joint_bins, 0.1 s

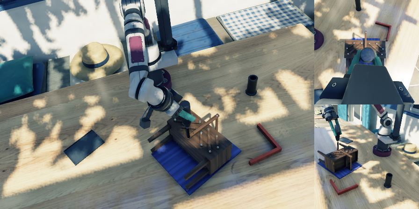R joints 9 34 77 -5 104 -158, 416 49 247, -18 50 -85, 94 34 0, 32. Camera 971 -83 947, -67 5 -74, 24 96 -14

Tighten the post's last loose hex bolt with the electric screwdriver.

128 128 128 128 128 128 0
